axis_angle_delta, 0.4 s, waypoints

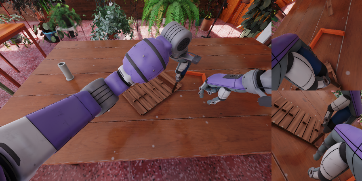R 481 -197 134, 1 0 -100, 71 71 1, 9, tips 15 30 124, 15 64 125, 7 44 74, -10 40 66. L 593 -98 136, -2 -1 -100, -82 57 2, 25, tips 24 -26 124, 19 -69 125, 4 -64 123, -12 -65 122. Base. Head 13 50. Camera 180 18 475, 63 14 -77, 22 -97 0

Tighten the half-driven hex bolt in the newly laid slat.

right position: 0.1 0.0 -0.1; rotation: 0.35 0.94 -0.01 0.1; gripper: 0.9; thumb: 0.0 0.1 0.0; index: 0.0 -0.1 0.0; middle: 0.0 0.0 0.0; ring: 0.0 0.0 0.0
left position: -0.1 0.1 -1.4; rotation: 0.31 0.84 -0.44 0.9; gripper: 1.1; thumb: -0.5 -3.4 -1.4; index: 0.1 1.9 -0.6; middle: 0.0 0.4 -0.1; ring: 0.0 0.0 0.0
base: 0.0 0.0 0.0
head: -0.2 0.0
